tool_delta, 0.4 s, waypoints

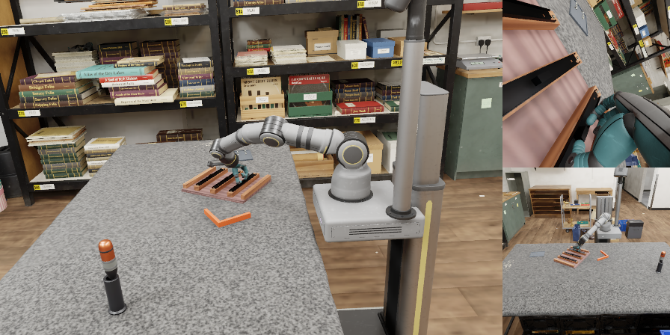R -73 711 1664, 22 97 -9, 50 -3 86, 15, tips 14 20 90, 14 59 92, 6 36 62. Base. Camera 743, -2 36 93, 100 6 0

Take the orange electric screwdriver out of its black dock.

R483502434500500500499t499500500i500499500m500500500 B500500500
